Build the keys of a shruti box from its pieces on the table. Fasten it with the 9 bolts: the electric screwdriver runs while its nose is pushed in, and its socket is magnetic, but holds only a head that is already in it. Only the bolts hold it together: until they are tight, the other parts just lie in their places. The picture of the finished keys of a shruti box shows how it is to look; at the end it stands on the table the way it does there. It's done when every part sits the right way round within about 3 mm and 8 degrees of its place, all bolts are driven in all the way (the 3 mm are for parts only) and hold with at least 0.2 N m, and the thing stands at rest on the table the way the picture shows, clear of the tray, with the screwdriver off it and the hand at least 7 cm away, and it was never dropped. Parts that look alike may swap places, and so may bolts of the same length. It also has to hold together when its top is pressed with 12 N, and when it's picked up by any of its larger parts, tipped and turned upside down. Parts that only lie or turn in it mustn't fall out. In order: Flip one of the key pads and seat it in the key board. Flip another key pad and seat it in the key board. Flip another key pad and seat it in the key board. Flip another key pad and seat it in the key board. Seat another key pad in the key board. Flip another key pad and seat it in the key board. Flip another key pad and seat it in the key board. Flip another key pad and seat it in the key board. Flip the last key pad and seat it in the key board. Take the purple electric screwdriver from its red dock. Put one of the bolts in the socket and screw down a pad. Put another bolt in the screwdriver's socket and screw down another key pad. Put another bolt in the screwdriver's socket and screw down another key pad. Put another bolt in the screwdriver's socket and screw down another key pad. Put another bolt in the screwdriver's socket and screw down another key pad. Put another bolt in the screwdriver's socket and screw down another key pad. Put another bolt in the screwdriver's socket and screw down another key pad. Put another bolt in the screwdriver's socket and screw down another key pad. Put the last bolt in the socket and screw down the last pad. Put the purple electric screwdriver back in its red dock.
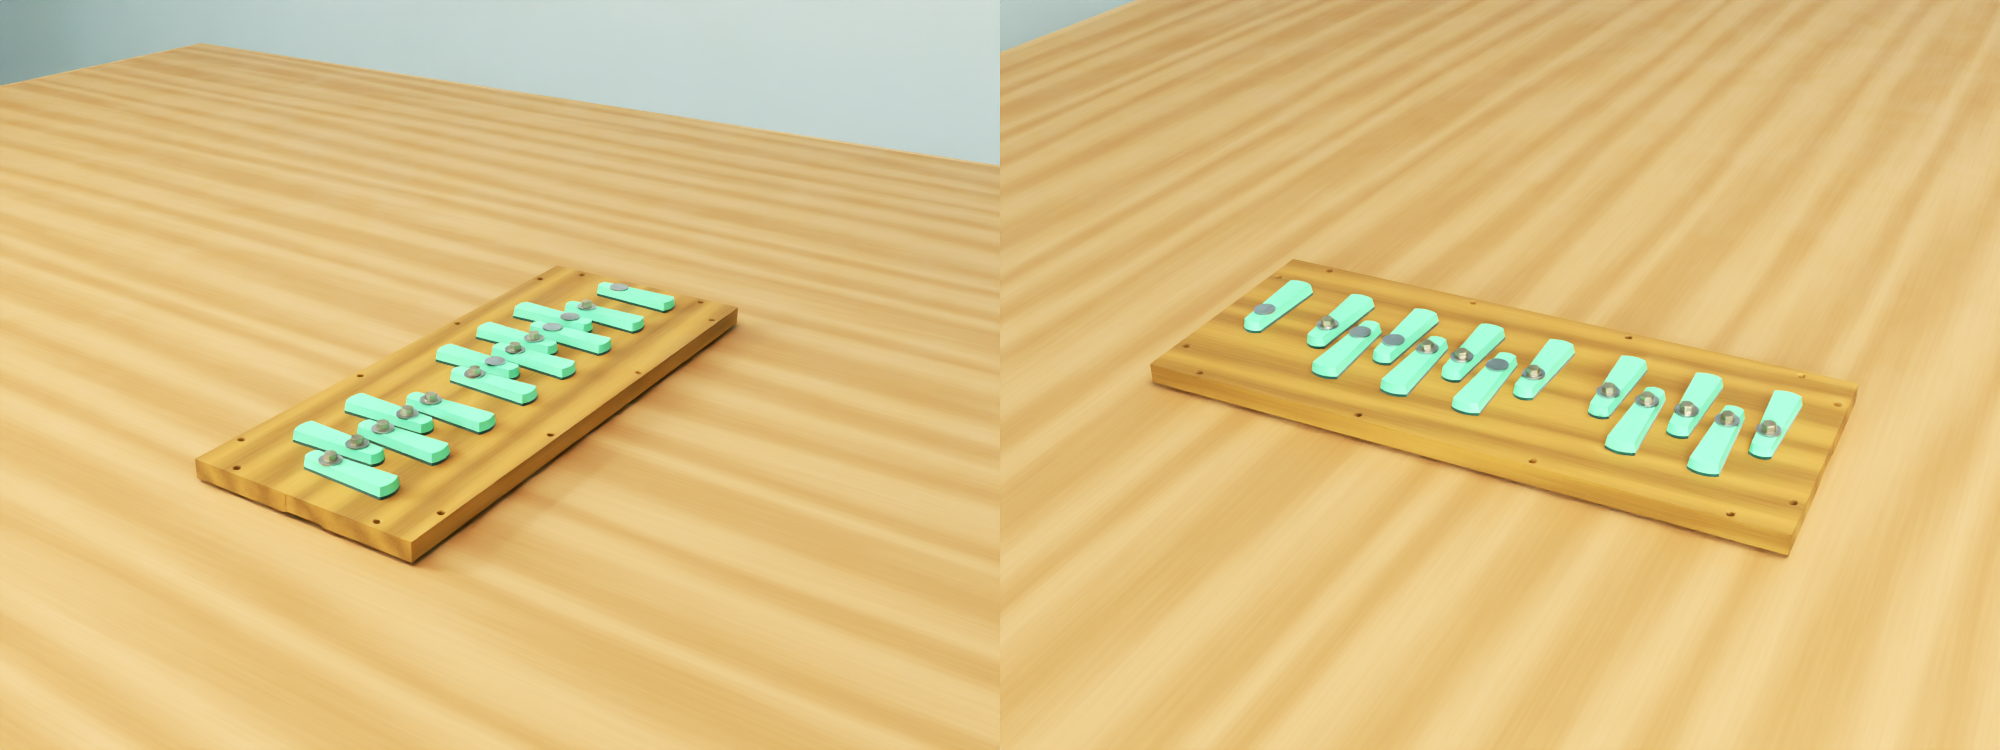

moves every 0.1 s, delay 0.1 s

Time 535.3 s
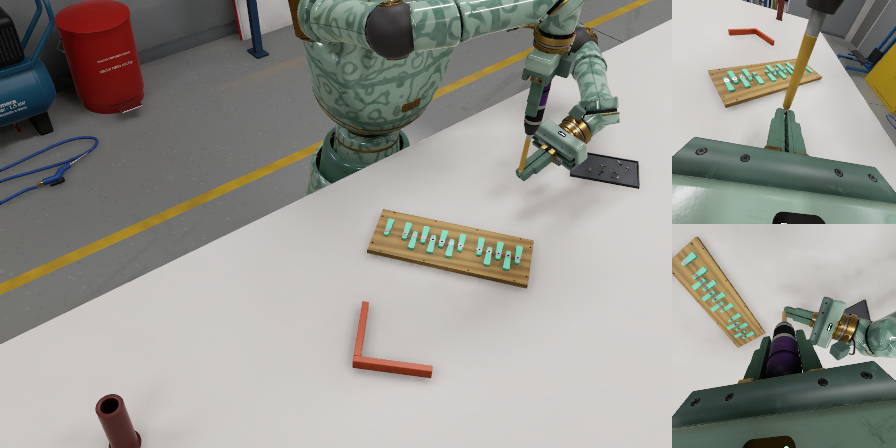C543 R594677521503600500554498584033e524630508 L594717521424540449445500583002e645697622

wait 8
R499498501
R499495501
R499493501
R500491500500502500500e501499501
R500491500500505500500
R501492499500511500500
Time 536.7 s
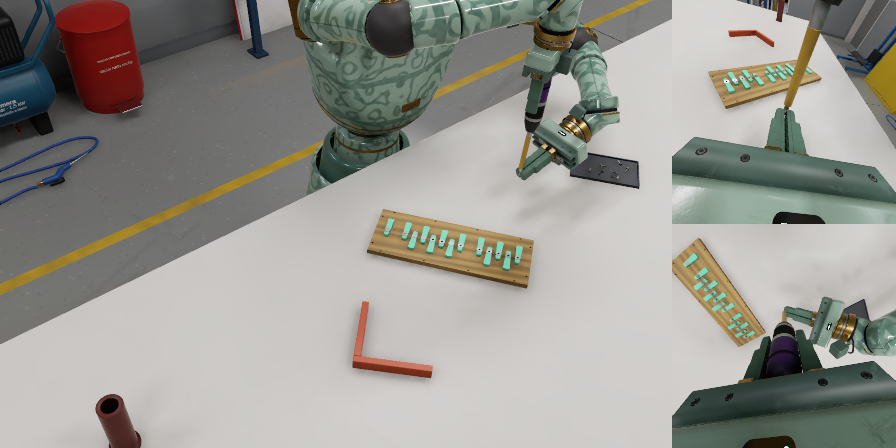C543 R594675521503600500556498583033e524629509 L594716521423539449445500583002e645697622

R501494498500518500500
R501496498500520500500
R501498499500516500500
R501498500500510500500
R500498500500505500500
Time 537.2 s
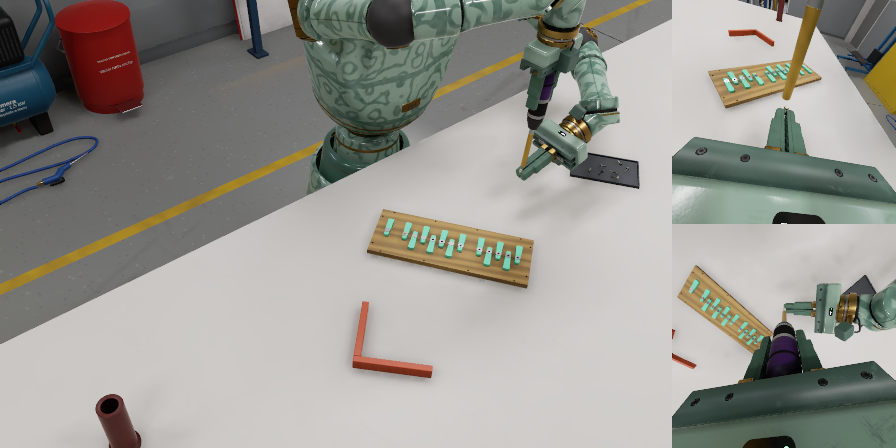C543 R594673520502600500576498565033e524626510 L594717521423539449445500583002e645697622

hold
hold
hold
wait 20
R499500501
R499502502
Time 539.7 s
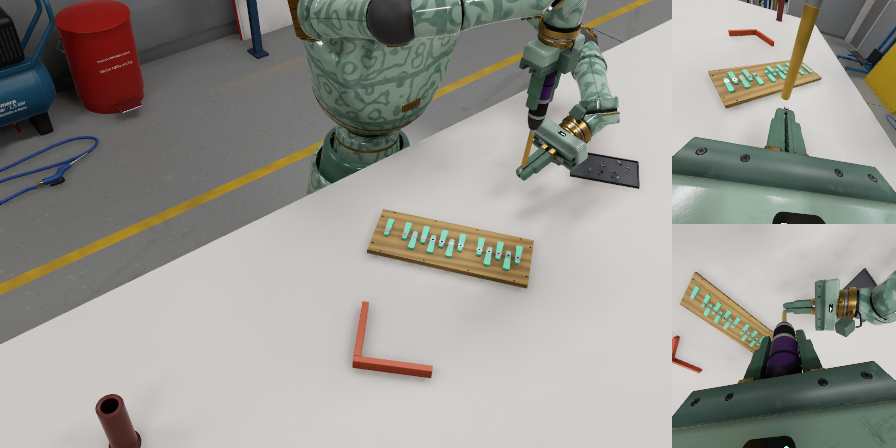C543 R594673520502600500579498562033e524625510 L594717521423539449445500583002e645697622

R499505503
R499506503
R498505502
R498503501
R499501501
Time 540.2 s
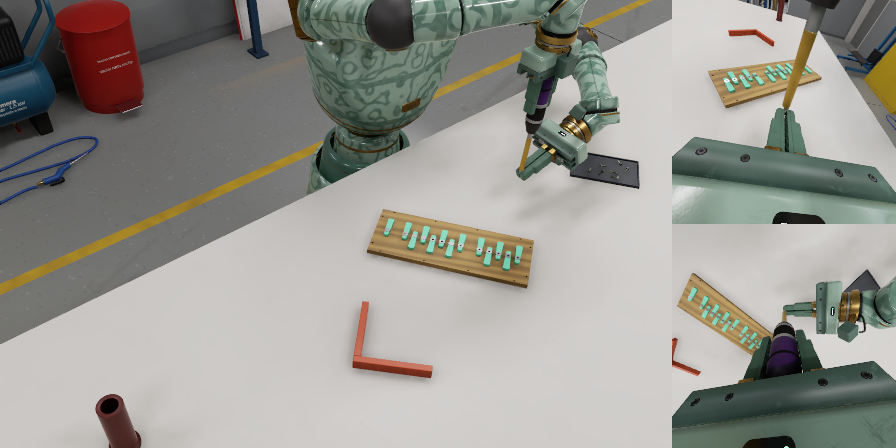C543 R594677521502600500579498562033e524627509 L594717521423539449445500583002e645697622

R500500501
R500500501
R499500500500499500500
R499499500500493500500 L500498501500500500500
R499499500500486500500
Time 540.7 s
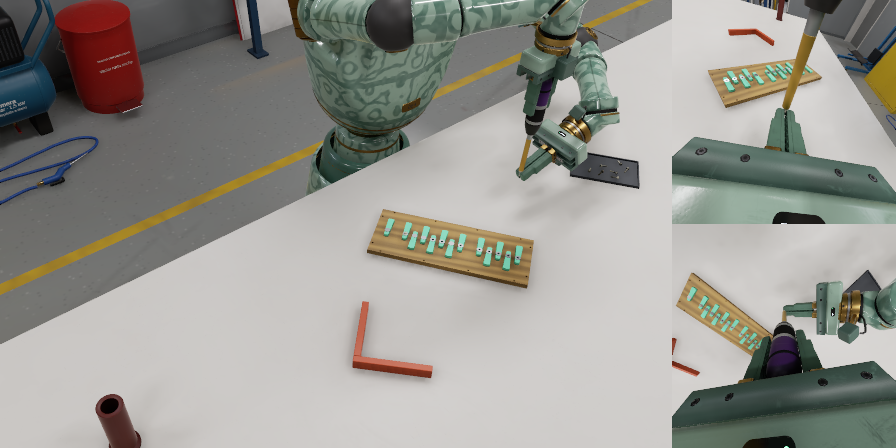C543 R594677521502600500578498563033e524627509 L594717521423540449445500583002e645697622

R499500501500483500500
R499500501500482500500
R499499500500482500500
R499499500500484500500
R499500500500495500500
